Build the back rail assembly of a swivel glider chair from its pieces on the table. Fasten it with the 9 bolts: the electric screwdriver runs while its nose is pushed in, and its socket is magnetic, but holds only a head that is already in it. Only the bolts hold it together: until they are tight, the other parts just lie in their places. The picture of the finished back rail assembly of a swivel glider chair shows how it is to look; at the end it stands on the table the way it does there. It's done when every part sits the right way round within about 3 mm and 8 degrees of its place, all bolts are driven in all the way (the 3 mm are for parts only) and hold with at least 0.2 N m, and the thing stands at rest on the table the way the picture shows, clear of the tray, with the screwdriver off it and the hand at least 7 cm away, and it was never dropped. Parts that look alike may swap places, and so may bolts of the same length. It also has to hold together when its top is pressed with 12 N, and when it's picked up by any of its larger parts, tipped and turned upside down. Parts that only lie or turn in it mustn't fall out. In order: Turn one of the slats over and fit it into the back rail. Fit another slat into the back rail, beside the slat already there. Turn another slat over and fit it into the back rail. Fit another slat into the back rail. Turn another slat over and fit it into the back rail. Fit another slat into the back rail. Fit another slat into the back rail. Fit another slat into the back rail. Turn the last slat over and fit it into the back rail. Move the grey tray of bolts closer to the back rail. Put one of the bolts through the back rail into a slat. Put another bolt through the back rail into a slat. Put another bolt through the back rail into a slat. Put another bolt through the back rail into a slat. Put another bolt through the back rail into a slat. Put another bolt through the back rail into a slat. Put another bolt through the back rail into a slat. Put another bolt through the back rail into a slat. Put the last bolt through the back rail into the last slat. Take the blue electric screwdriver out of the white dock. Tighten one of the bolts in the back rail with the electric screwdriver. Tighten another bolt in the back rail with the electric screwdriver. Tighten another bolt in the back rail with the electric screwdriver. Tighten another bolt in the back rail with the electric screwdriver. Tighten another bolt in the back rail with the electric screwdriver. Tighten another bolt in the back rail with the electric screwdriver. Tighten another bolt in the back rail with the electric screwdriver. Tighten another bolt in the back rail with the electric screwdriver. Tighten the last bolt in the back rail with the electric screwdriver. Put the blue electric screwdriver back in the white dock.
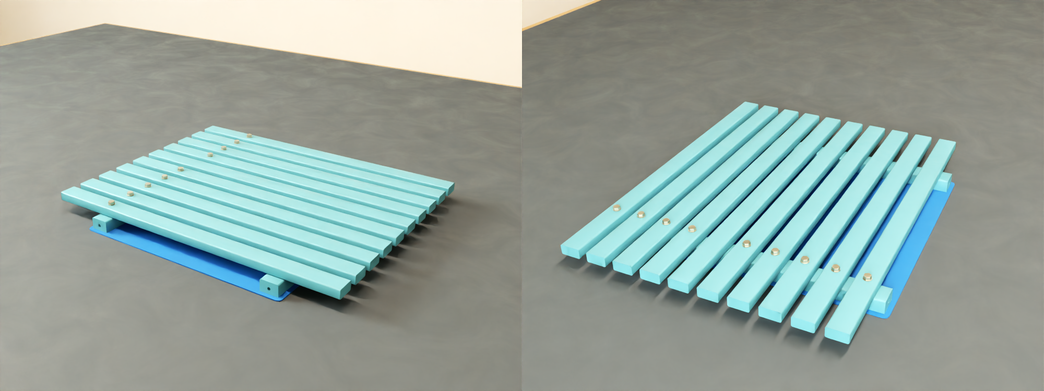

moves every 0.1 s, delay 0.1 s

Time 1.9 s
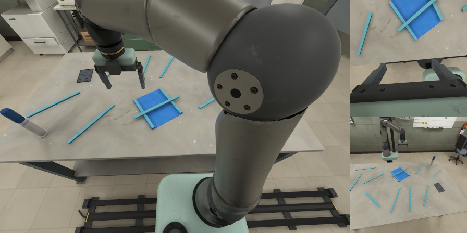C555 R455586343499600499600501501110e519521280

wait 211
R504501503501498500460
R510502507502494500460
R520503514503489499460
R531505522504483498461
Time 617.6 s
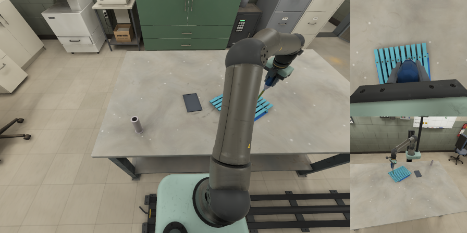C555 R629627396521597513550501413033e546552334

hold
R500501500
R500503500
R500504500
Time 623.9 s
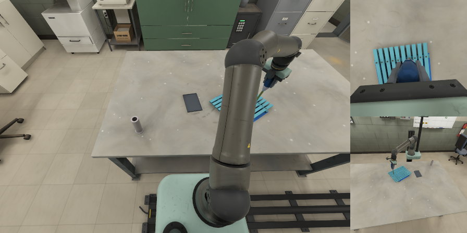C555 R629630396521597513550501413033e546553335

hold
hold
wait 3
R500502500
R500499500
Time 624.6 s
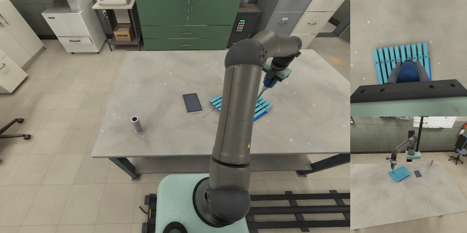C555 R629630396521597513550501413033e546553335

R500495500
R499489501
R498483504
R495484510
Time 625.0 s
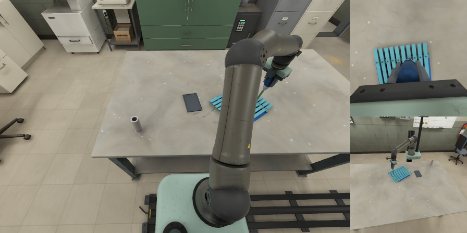C555 R628628396521597513550500413033e546552334

R492490516
R488494521
R489497521500500500500
R492499516
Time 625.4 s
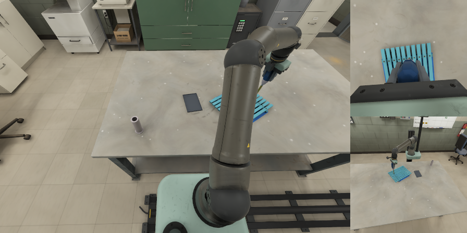C555 R625623403521597513550501413033e545554335

R496499508
R498499503
hold
hold
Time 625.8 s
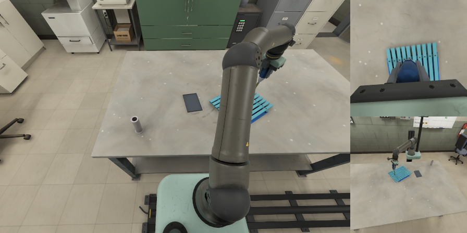C555 R623623407521597513550501413033e545556337

hold
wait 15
R499500499
R498503498
R498505498
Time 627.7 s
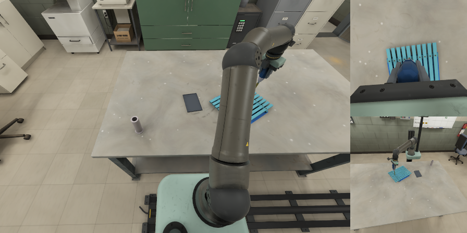C555 R623624407521597513550501413033e545556337

R499505498
R500504499
R500502500
R500501500
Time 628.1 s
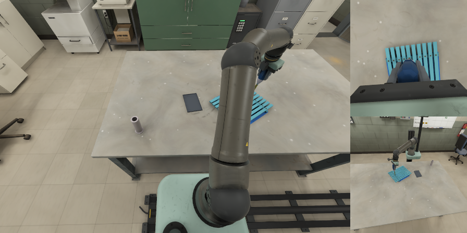C555 R622626407521597513550501413033e545556337

R500501500
hold
R499500500
hold
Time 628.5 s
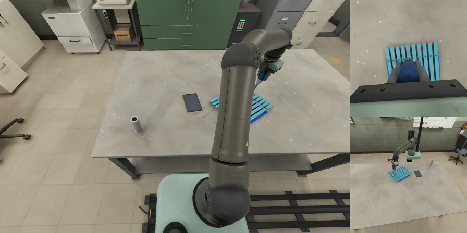C555 R622627407521597513550501413033e545556337

R500500500
hold
R500500499
R500500500
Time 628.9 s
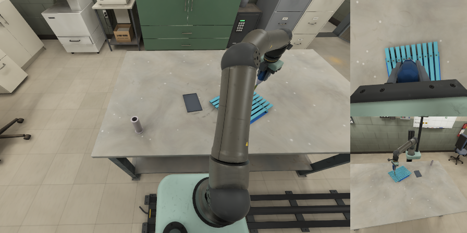C555 R622627407521597513549501413033e545556337

R499500501
R499501500
R499502500
R500503500
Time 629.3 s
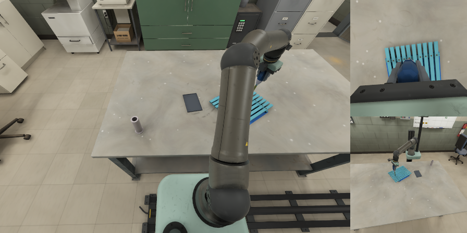C555 R622628407521597513550501413033e545557337

R500504500
R500505500
hold
hold
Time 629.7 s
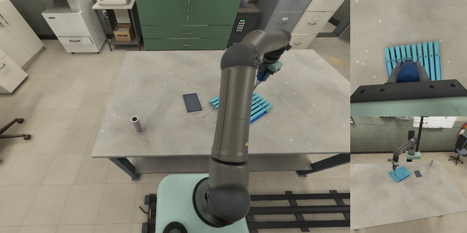C555 R622628407521597513550501413033e545557338

hold
hold
hold
hold
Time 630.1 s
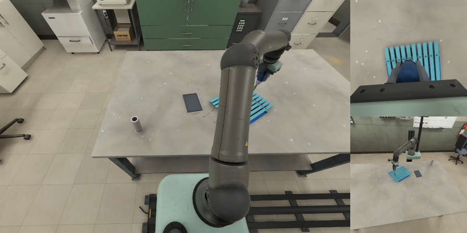C555 R622628407521597513550500413033e545557338

hold
hold
hold
hold
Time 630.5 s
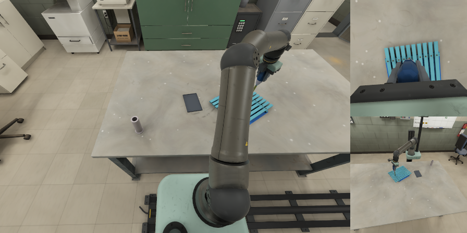C555 R622628407521597513550500413033e545557338

hold
R500504500
R500505499
hold
hold
